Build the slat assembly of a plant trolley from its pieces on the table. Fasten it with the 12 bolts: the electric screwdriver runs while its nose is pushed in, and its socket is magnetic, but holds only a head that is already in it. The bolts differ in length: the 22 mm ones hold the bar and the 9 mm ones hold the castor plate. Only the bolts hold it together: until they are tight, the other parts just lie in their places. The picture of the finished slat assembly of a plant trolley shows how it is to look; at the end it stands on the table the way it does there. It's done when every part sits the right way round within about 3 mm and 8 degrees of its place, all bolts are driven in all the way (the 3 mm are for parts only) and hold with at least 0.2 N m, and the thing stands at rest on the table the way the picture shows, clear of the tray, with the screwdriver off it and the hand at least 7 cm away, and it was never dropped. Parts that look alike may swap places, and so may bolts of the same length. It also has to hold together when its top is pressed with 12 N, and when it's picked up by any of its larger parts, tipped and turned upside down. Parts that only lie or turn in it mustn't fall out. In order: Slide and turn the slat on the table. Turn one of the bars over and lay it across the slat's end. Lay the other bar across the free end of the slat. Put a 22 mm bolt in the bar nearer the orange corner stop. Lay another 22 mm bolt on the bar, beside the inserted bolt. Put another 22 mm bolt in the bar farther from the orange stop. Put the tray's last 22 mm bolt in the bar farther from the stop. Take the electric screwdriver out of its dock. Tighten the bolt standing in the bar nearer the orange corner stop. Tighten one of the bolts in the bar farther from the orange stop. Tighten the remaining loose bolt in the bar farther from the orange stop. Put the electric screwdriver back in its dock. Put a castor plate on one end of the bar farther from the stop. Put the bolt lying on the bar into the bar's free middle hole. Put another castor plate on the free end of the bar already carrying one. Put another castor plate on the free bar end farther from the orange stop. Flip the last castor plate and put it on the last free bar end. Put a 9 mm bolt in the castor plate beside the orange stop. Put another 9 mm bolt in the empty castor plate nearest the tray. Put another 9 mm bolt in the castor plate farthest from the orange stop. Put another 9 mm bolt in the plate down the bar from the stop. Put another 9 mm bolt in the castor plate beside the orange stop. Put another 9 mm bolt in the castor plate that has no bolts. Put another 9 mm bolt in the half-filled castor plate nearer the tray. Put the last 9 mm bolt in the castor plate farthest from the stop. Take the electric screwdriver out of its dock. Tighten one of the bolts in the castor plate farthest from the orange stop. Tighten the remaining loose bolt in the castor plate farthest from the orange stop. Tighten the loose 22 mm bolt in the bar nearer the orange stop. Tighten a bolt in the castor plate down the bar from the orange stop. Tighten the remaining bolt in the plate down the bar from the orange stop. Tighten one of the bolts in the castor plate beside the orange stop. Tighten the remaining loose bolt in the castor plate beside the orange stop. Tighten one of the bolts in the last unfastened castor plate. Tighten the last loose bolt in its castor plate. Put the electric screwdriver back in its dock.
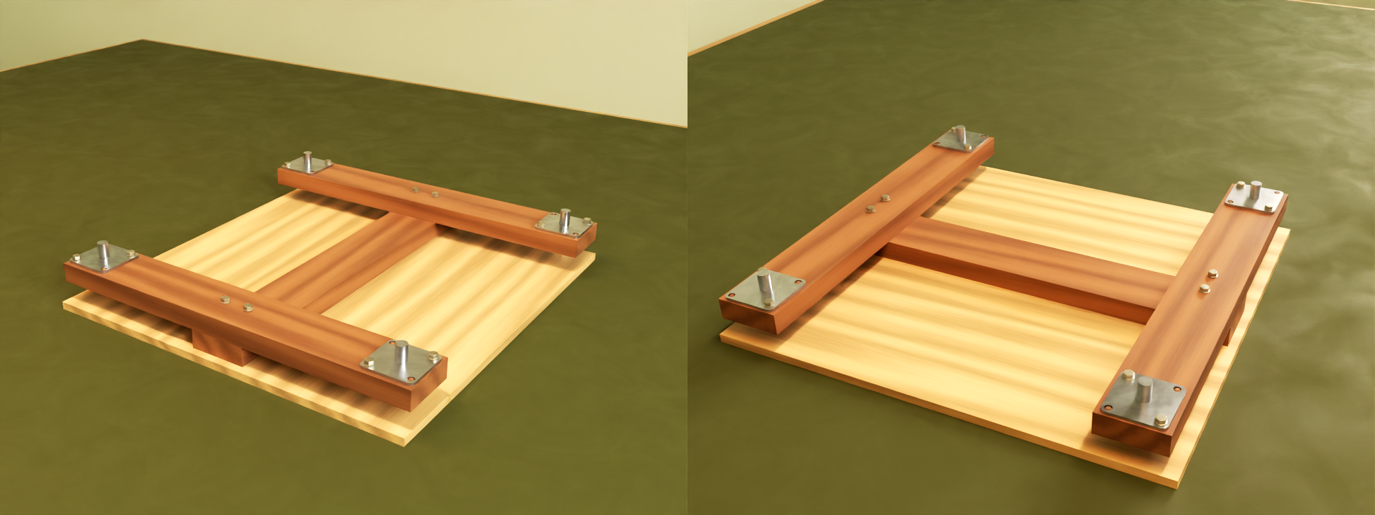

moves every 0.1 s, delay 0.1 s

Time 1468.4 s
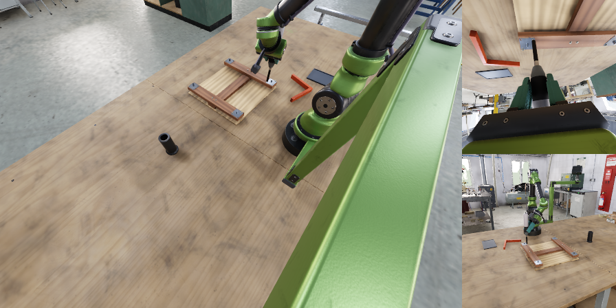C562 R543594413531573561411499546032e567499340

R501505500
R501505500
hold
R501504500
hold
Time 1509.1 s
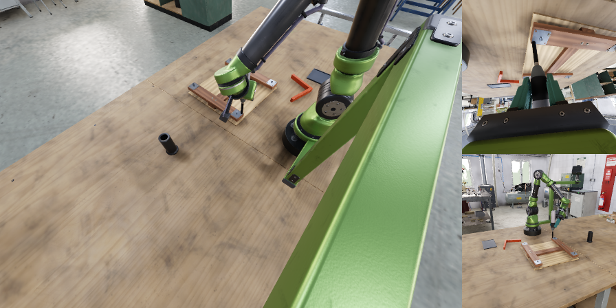C562 R511596364520573565405499530032e554501339

hold
R500503500
hold
hold
hold
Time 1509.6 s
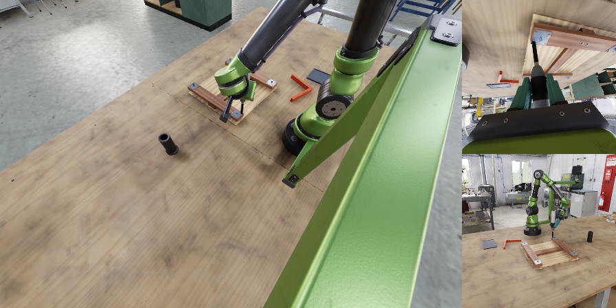C562 R511596364520573566404500529032e554501339

hold
R501503501
hold
hold
hold
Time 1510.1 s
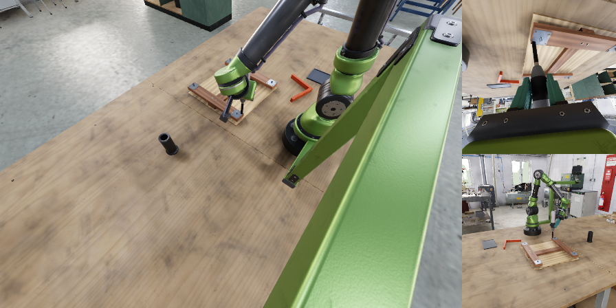C562 R511596364520573565404499530032e554501339

hold
hold
hold
hold
hold
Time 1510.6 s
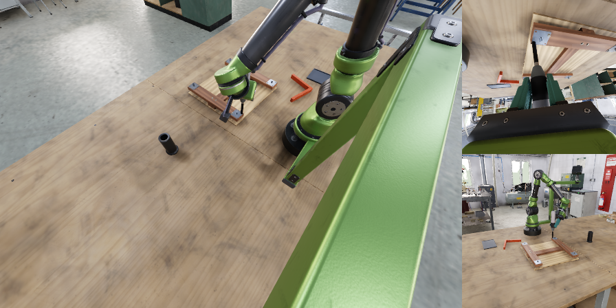C562 R511596364520573565404499530032e554501339

hold
hold
hold
hold
hold
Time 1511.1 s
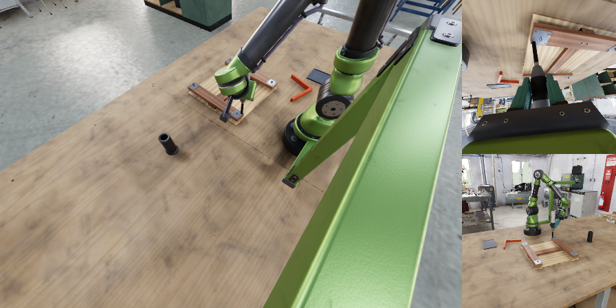C562 R511596364520573565404499530032e554501339

hold
hold
hold
hold
hold
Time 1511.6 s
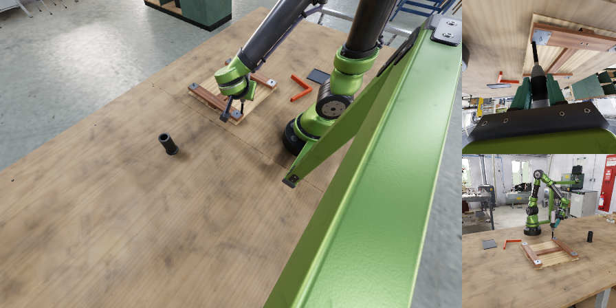C562 R511596364520573565404499530032e554501339

R501500500
R501498500499500500500
R501498502497500501500
R502498505494500502500
R503500508490500503500
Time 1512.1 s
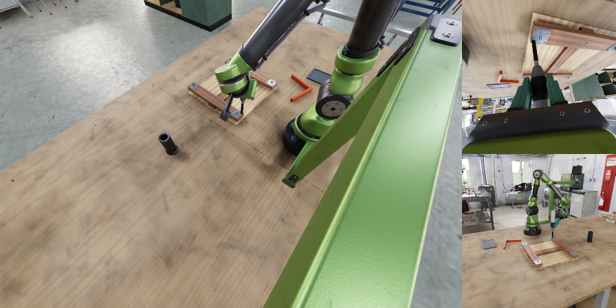C562 R511595364519574564404499529032e556500339

R503500510488500503500
R504501510487500503500
R505502510487500504500
R505503511486500504500
R505504511486500503500
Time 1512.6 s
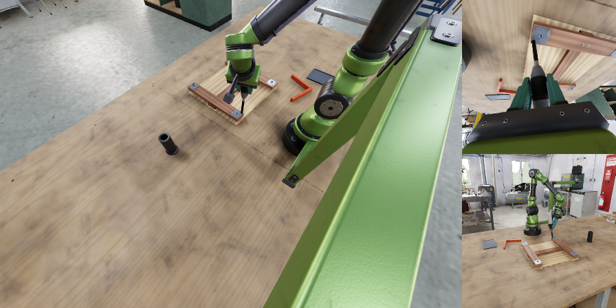C562 R513596370513588546404499529032e567499336

R504504510487500503500
R504504509488500503500
R503504507490500502500
R503501504492500502500
R502496501
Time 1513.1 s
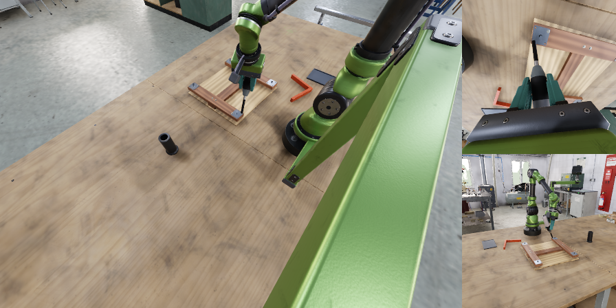C562 R515598375506597523405499530032e570498336

R500490498500499499500
R495482497505498498500
R491477495509497497500
R486476491514495495500
R482478487519494494500
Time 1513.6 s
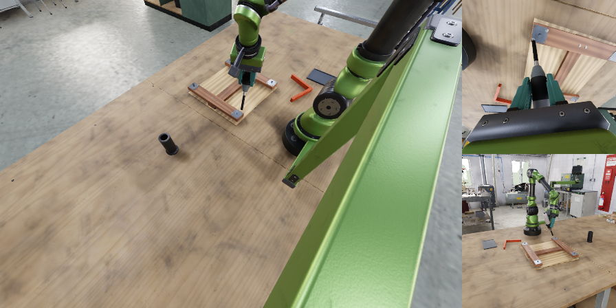C562 R513592374507596527404500527032e572498334

R480488483522493495500
R479500481522493496500
R482508484518494497500
R486512488513495498500
R492511492508497499500
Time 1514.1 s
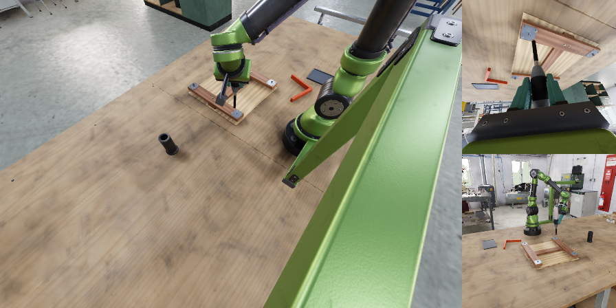C562 R503588366510579561401500515032e562499337

R496507496504499500500
R499503498502499500500
hold
R500499500
hold
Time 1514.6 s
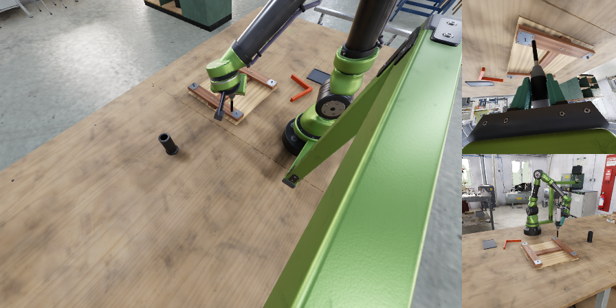C562 R501592363508573568401500512032e555501339

hold
hold
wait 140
R500501499
R501503498e497501504
R502504498
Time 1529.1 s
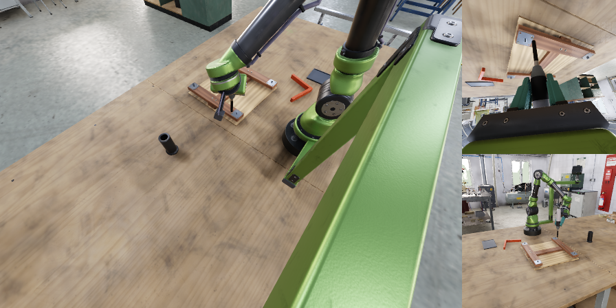C562 R500592363508573567401500512032e554501340

R501503499
R500503499
R501503499
R501503500
R501504500
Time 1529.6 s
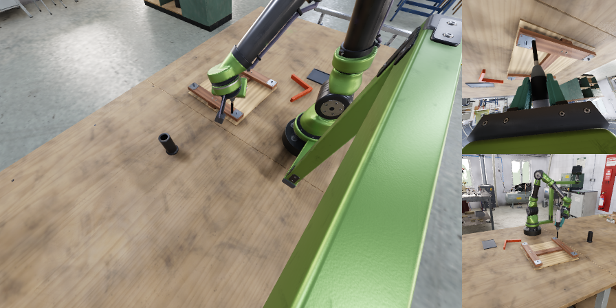C562 R501594363508573568401499512032e553501341

R501504500
R501504500
R501505501
R501505501
hold
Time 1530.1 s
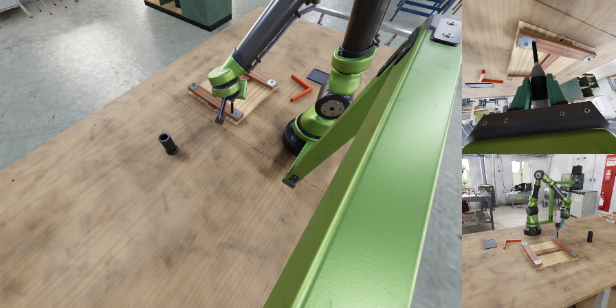C562 R501595363508573568401499512032e552501341

R500505500
hold
hold
hold
hold
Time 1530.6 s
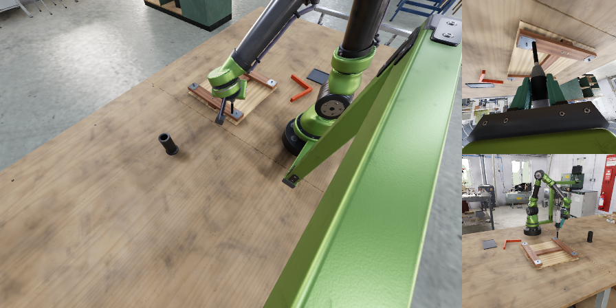C562 R501595363508573568401500512032e552501341

hold
hold
R500504500
hold
hold
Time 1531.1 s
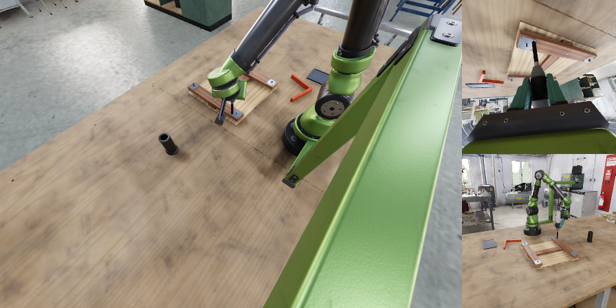C562 R501596363508573568401500512032e551501341

hold
hold
R501503500
hold
hold
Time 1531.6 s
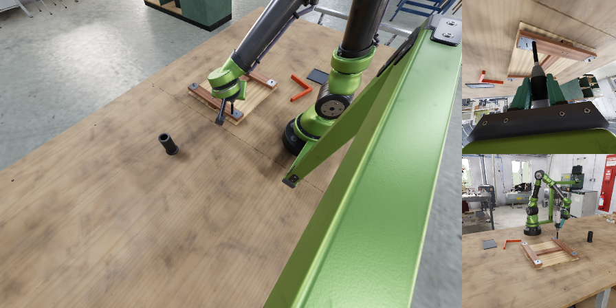C562 R501596363508573568401499512032e551502341

R500503500
hold
hold
R500503500
hold
